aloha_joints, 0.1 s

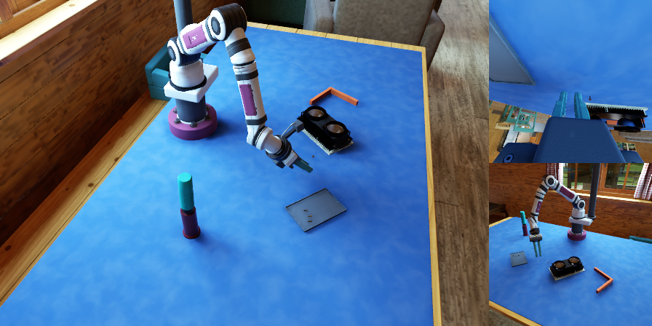R joints 36 49 109 64 50 17, 429 -114 36, 50 46 -74, -69 72 -3, 13. Camera 486 -901 814, -22 67 -71, 95 31 0
[0.633, 0.862, 1.894, 1.120, 0.872, 0.301, 0.16]

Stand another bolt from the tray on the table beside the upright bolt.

[0.597, 0.825, 1.805, 0.840, 0.747, 0.669, 0.16]
